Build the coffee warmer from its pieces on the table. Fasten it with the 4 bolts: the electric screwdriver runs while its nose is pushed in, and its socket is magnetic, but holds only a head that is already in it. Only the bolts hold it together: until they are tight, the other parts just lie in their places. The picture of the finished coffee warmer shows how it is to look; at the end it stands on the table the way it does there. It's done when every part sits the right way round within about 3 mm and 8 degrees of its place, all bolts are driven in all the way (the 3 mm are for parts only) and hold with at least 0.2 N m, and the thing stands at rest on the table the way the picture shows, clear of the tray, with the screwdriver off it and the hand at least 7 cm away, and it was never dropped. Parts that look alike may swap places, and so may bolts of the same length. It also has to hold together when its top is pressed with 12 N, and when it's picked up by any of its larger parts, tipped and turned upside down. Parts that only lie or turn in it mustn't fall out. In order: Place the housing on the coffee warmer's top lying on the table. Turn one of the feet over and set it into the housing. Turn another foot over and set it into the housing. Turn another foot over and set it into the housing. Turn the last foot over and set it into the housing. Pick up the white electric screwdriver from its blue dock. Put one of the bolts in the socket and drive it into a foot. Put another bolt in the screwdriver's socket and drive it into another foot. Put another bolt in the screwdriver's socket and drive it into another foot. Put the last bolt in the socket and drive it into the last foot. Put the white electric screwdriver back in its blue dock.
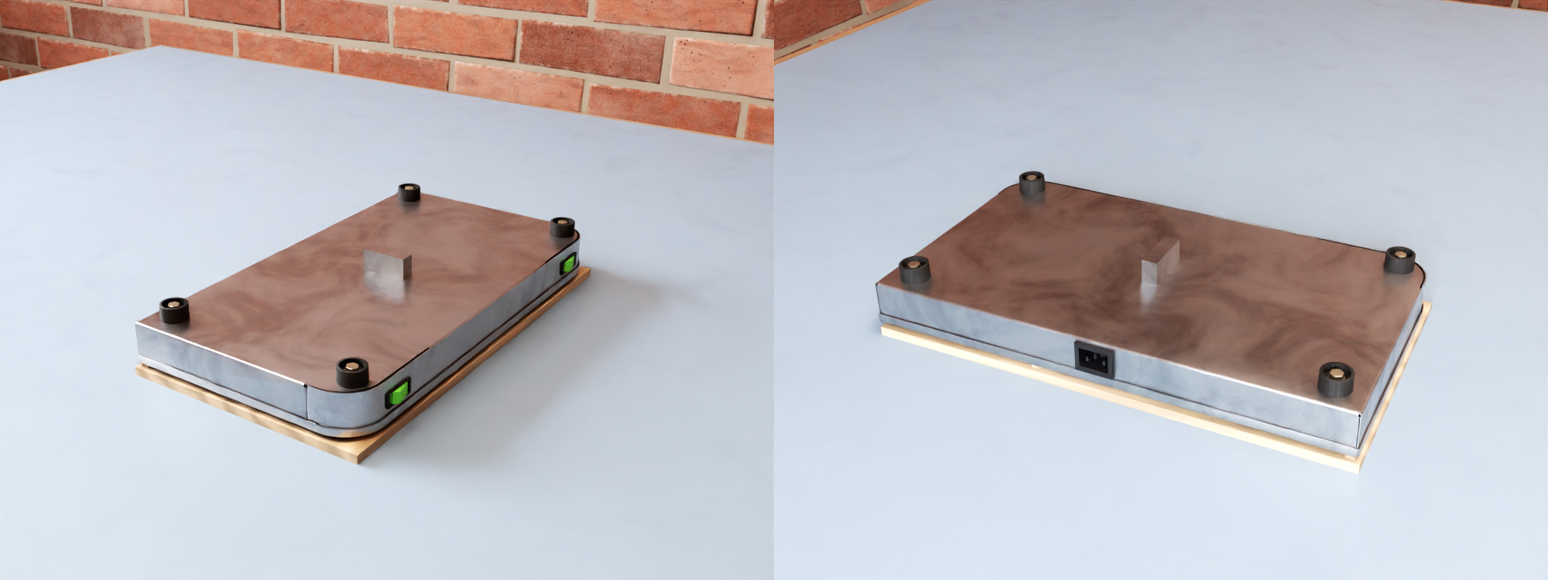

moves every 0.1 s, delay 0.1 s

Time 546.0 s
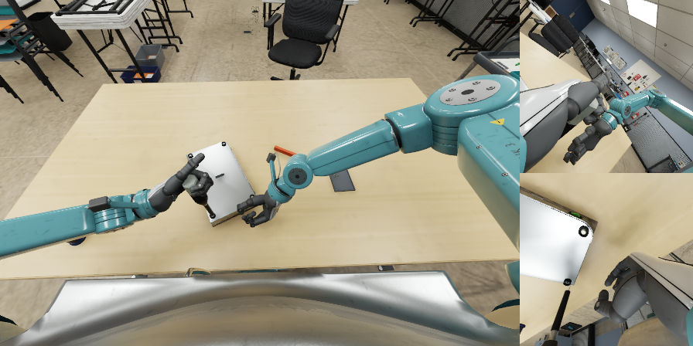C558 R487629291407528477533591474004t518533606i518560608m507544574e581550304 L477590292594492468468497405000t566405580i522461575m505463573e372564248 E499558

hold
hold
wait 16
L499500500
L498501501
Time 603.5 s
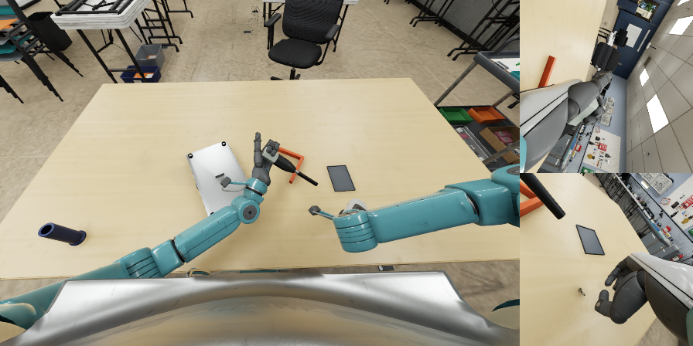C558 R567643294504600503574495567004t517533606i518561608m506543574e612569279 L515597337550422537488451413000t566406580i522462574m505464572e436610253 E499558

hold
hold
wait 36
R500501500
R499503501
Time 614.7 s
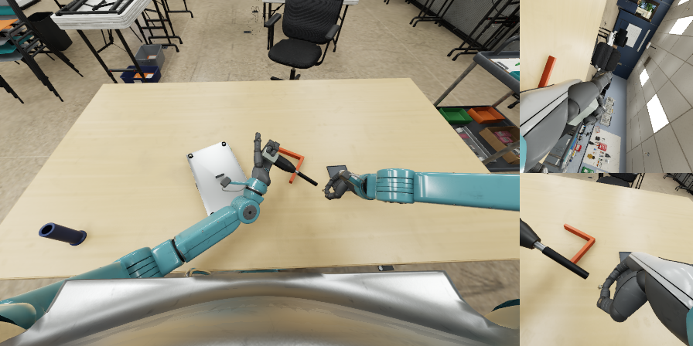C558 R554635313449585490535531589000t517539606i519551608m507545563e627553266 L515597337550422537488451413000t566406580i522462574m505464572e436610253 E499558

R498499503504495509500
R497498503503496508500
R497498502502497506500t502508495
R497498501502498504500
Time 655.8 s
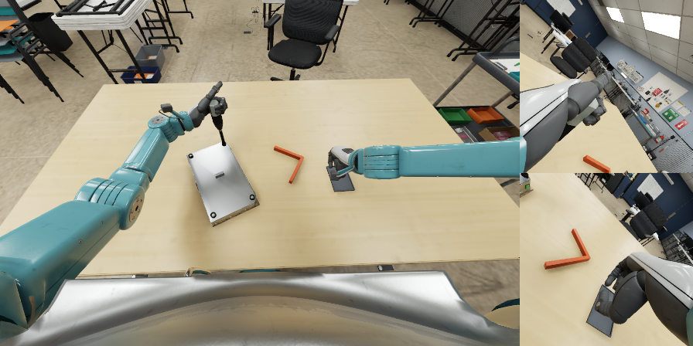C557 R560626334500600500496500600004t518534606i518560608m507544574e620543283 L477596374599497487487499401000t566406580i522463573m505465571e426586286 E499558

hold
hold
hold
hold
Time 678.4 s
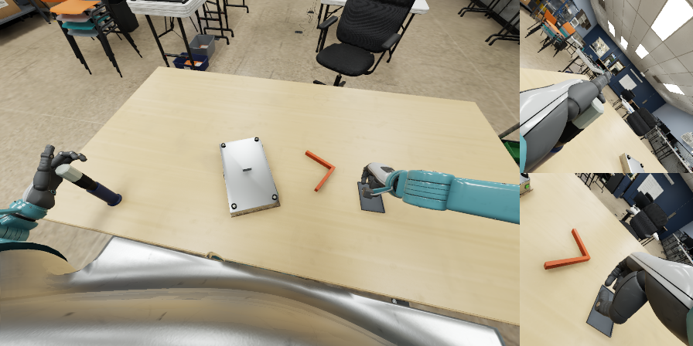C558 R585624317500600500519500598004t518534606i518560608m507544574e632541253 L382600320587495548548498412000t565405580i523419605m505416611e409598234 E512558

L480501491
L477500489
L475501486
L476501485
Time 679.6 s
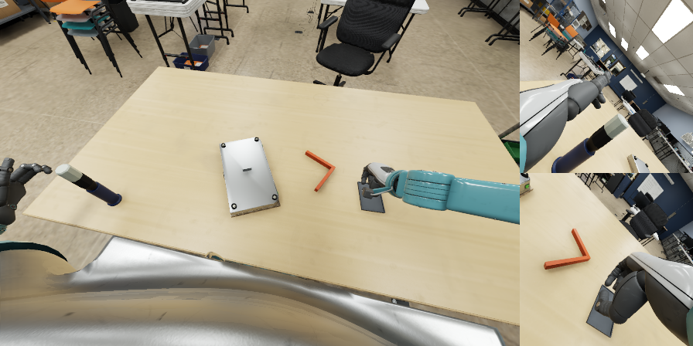C558 R585624317500600500519500598004t518534606i518560608m507544574e632541253 L363601310587495548548498412000t565405580i523419605m505416611e396589237 E512558

hold
hold
hold
hold
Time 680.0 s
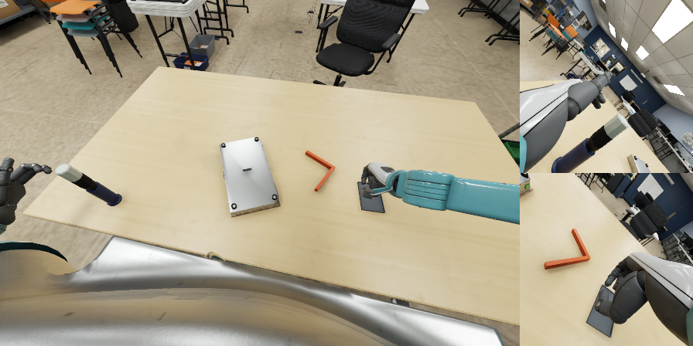C558 R585624317500600500519500598004t518534606i518560608m507544574e632541253 L363600310587495548548498412000t565405580i523419605m505416611e396589237 E512558

hold
hold
hold
hold
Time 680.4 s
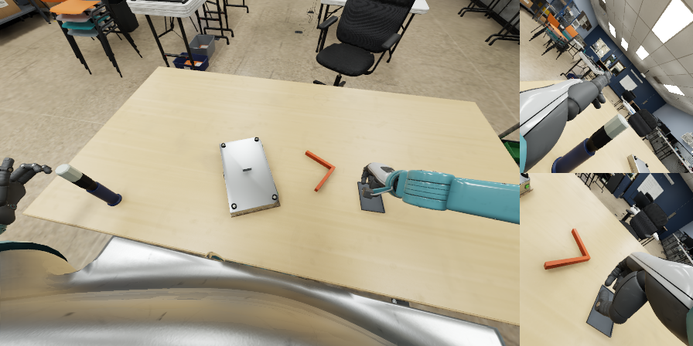C558 R585624317500600500519500598004t518534606i518560608m507544574e632541253 L363600310587495548548498412000t565405580i523419605m505416611e396589237 E512558

done
